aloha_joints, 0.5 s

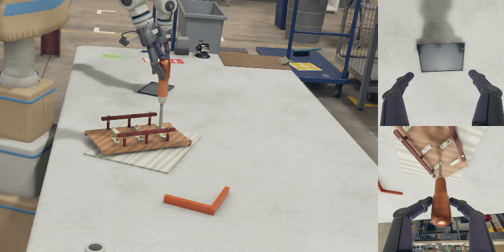R joints 103 10 -107 82 -65 -9 64, 535 -108 226, 43 7 -90, -13 99 2, 29, tips 0 -23 145, 0 22 145. L joints 93 52 -114 97 -67 -2 41, 377 386 97, 0 0 -100, 6 100 0, 114, tips 0 65 146, 0 -65 147. Torso joints 533. Base. Camera 1030 -1779 739, -22 91 -36, 96 27 9
[1.621, 0.910, -1.991, 1.693, -1.176, -0.030, 0.715, 0.90, 0.000, 0.065, 0.146, 0.000, -0.065, 0.147, 1.804, 0.181, -1.861, 1.425, -1.140, -0.154, 1.122, 0.23, 0.000, -0.023, 0.145, 0.000, 0.022, 0.145, 0.533, 0.000, 0.000, 0.000]

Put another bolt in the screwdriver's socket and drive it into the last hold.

[1.620, 0.908, -1.991, 1.690, -1.176, -0.028, 0.715, 0.91, 0.000, 0.065, 0.146, 0.000, -0.065, 0.147, 1.793, 0.181, -1.865, 1.425, -1.132, -0.164, 1.120, 0.11, 0.000, -0.001, 0.136, 0.000, -0.010, 0.130, 0.533, 0.000, 0.000, 0.000]
